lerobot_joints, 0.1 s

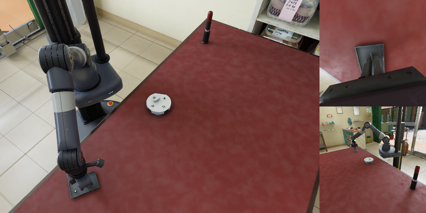R joints 22 58 64 0 58 -113, 580 -214 20, 0 0 -100, 100 1 0, 8. Torso joints 430. Base. Camera 1037 -154 966, -52 34 -78, 54 84 0
{"j1.pos": 22.4, "j2.pos": 57.6, "j3.pos": 64.1, "j4.pos": -0.2, "j5.pos": 58.3, "j6.pos": -112.9, "grip.pos": 8, "t1.pos": 430.0, "forward.pos": 0.0, "left.pos": 0.0, "turn_left.pos": 0.0}

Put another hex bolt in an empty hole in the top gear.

{"j1.pos": 22.0, "j2.pos": 55.3, "j3.pos": 64.7, "j4.pos": -0.3, "j5.pos": 59.5, "j6.pos": -113.0, "grip.pos": 0, "t1.pos": 430.0, "forward.pos": 0.1, "left.pos": -0.1, "turn_left.pos": 0.0}
